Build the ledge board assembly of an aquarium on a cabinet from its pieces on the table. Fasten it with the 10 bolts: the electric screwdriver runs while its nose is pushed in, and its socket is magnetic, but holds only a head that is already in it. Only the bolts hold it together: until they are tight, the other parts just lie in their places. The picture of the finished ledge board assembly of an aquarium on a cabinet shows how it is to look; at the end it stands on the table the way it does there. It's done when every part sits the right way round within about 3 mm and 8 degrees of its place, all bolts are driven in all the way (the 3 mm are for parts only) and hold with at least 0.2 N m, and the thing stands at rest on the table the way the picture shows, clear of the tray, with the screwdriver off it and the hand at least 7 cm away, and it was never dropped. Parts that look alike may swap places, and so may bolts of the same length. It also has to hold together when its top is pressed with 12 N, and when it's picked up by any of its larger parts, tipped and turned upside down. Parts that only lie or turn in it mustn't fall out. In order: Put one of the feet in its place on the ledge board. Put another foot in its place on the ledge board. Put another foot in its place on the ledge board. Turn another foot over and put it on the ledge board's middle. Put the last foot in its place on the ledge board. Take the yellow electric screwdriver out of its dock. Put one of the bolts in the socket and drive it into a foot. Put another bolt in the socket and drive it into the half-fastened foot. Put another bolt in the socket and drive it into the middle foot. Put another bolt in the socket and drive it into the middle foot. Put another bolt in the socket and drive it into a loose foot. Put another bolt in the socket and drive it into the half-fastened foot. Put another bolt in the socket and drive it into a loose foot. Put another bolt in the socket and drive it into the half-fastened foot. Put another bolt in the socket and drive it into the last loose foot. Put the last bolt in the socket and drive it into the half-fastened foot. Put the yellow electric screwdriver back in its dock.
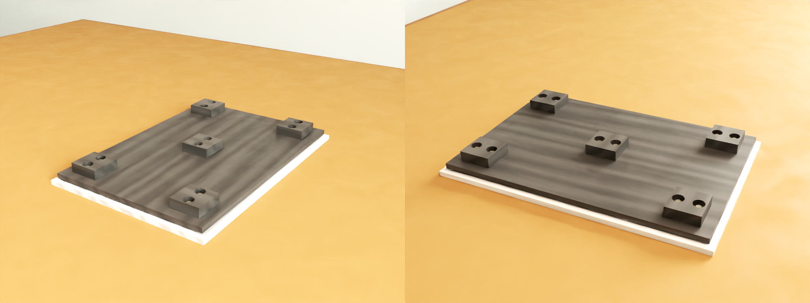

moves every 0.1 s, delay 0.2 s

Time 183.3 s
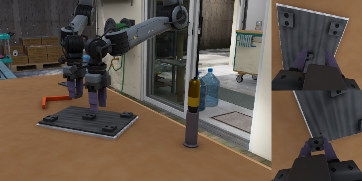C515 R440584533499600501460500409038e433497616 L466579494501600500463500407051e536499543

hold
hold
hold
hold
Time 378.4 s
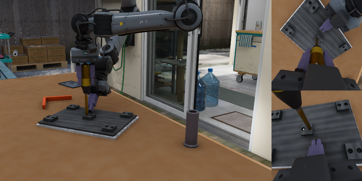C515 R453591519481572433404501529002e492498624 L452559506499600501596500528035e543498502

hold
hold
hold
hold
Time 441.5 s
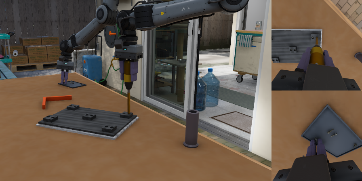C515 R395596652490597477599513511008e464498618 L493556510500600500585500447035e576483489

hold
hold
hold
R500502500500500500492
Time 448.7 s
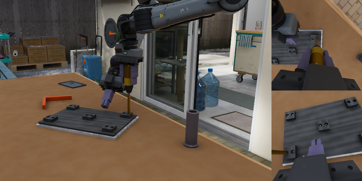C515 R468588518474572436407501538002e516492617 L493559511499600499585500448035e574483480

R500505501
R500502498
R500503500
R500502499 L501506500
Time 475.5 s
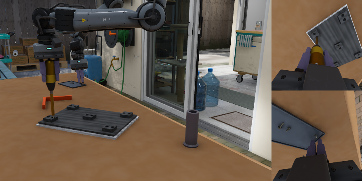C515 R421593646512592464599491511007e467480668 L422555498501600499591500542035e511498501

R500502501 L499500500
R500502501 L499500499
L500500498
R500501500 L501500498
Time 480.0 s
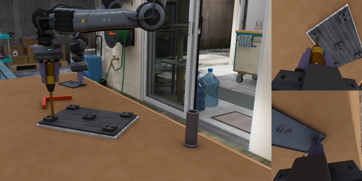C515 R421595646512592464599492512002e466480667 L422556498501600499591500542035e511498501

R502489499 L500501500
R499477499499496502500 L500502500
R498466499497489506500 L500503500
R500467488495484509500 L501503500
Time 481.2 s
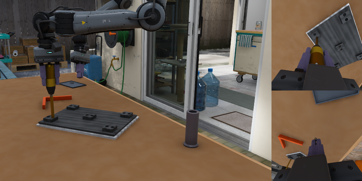C515 R426579613501590455565533568002e481476674 L422558498500600499591500542035e512498500

R509500452497479515500
R510500452497479516500 L501506501
R510500451497479516500
R510500451498479516500
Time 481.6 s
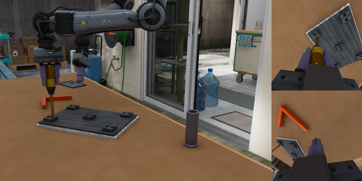C515 R431579588495587450525549583002e483481669 L422558498501600499591500542035e511498500

R510500451498479517500 L502506501
R509499452498480517500
R508498452499480517500 L503506502
R508499453499480517500
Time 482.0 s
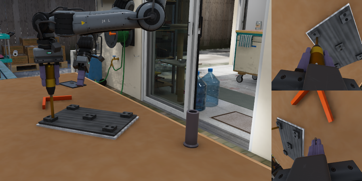C515 R434579568490584446489553584002e483486661 L422559498501600499591500542035e511498500

R509500454500480517500 L502506501
R510500454500480518500
R510498452500480518500
R511498452501481518500 L502506502
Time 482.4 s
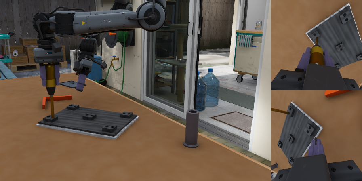C515 R438579544485580442446543572002e480492651 L422559498501600499591500542035e511498499

R512498452501481519500e489509472
R513499453501481519500 L502506502
R511500453501482518500 L502507502
R509507458501482518500
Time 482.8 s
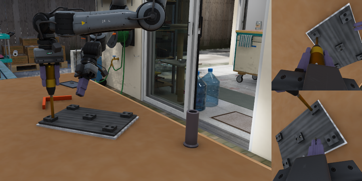C515 R443578522481576438418522553002e476496638 L422559498501600498591500542035e511498499

R505519471501483518500 L502507501
R502524486501487513500 L502508501
R501522496501494506500
R501517500
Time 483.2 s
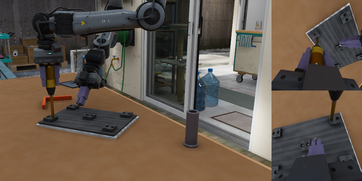C515 R445586510478572435406501533002e471498624 L422559498501600499591499542035e511498499

R502511500500500500500 L503508501
R500507501
R500504500
R500503501
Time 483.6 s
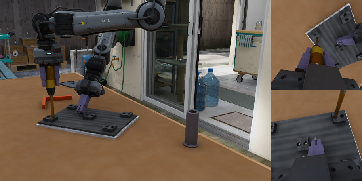C515 R445590510478572434405501533002e471499620 L422559498501600499591500542035e511498499

R500502501
R500502501
hold
R501502500
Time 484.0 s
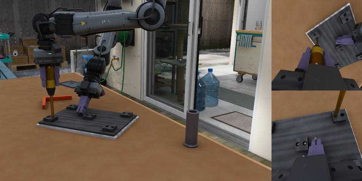C515 R445591510478572435406501533002e471499619 L422559498501600499591500542035e511498499

hold
hold
hold
hold
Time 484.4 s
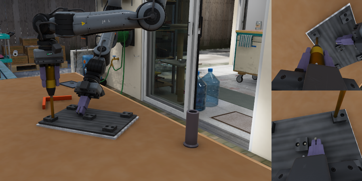C515 R445591510478572435406501533002e471499619 L422559498501600499590500543035e511498499

hold
hold
hold
hold
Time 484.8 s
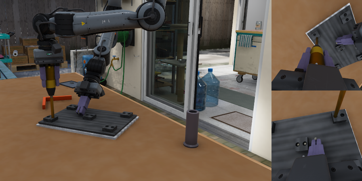C515 R445591510478572435406501533002e471499619 L422559498501600499591500542035e511498499

hold
hold
hold
hold
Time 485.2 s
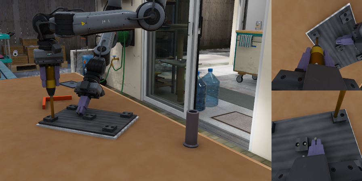C515 R445591510478572435406501533002e471499619 L422559498501600499591500542035e511498499

hold
hold
hold
hold
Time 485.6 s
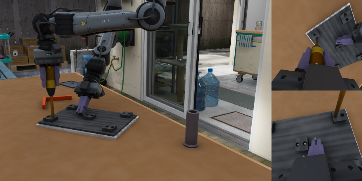C515 R445591510478572435406501533002e471499619 L422559498501600499591500542035e511498499

hold
hold
hold
hold
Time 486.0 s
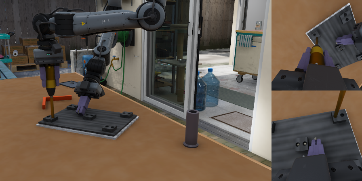C515 R445591510478572435406501533002e471499619 L422559498501600499591500542035e511498499

hold
hold
L502503501
L501499501
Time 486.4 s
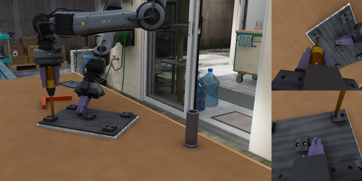C515 R445591510478572435406501533002e471499619 L422559498501600499591500542035e511498499

L500495500
L500493500
L500487500
L499482501
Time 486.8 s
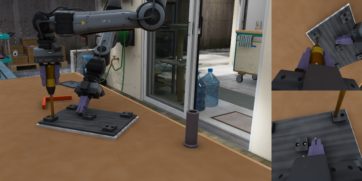C515 R445591510478572434406501533002e471499619 L422558498500600499591500542035e511498500

R501497501500500500500 L500474500
R501491501499500500500 L503465500
R500486503494500502500 L511465504500505500500
R501485505490500503500 L520470507500510500500
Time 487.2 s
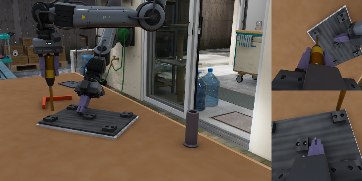C515 R445588510477571433406501533002e472499621 L423544499500600499591500541035e511498504

R504486507488500504500 L530482510501513499500
R503486506488500504500 L535495511502515499500
R502489504490500503500 L536501511502516500500
R501492503493500503500 L534502511501517500500
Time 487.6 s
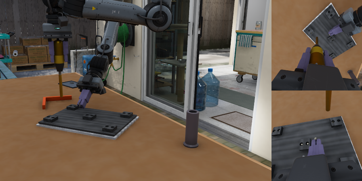C515 R446583513474559423405501533002e474498628 L435538502500600501597499524035e521499513

R501496502496500502500 L532501510501516499500
L528498510501514499500
L522498508501511500500
L516499506501507500500
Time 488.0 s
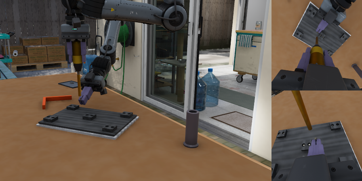C515 R446580514473552419405501533002e475498630 L449538507501600502600499500035e534497519

L508499503501503500500
L502499501
hold
hold
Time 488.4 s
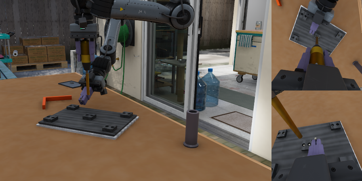C515 R446580514472553419405501533002e475498630 L453538509501600503600499493035e539496521

hold
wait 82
L499500501
L497500502499496500500
L494500503499491500500
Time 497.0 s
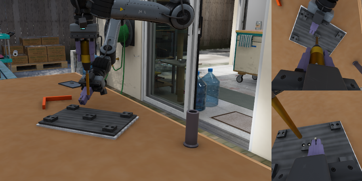C515 R446580514473553419405501533002e475498630 L453538509501600503600499494035e538496521

L493501503499487500500
L492501504499486500500
L491501504499486500500
L491502505499485500500
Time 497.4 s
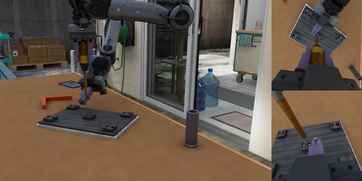C515 R446580514473553419406501533002e475498630 L450539510501600502599499511035e537497517

L491503505498485500500
L491503504498487500500
L494504502499492500500
R500499500 L498505502500497500500
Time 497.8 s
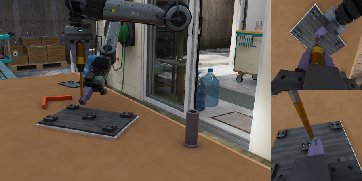C515 R446580514472553419406501533002e475498630 L446540512501600499594500533035e534499511

L501504501
R500500500 L501502500
L500501500
L499500501500499500500
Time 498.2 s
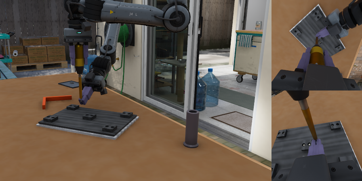C515 R447580514473553420405501533002e475498630 L446542513500600499594500535035e534499510

L498499501
L498499500
L499499499
L501499498
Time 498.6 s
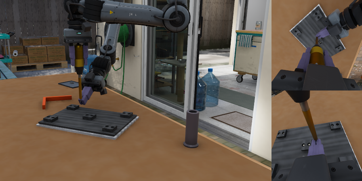C515 R446580514472553420406501533002e475498630 L446543513501600499593500536035e533499510

L502499498500502501500
L502499500500503500500
L501499501
L500500502500502499500
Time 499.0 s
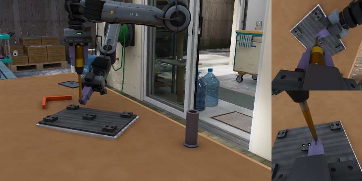C515 R447580514473553419405501533002e475498630 L446543512500600499594500534035e534499510

L500500501500500499500
L499499500500498500500
L499500499500497500500
L499500499500497499500
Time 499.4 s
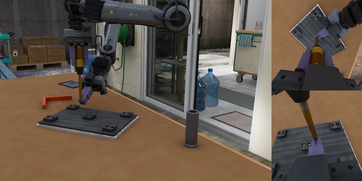C515 R446580514473553420405501533002e475498630 L446543513500600499594500535035e534499510

L499500499500497500500
L499500499500497500500
hold
hold
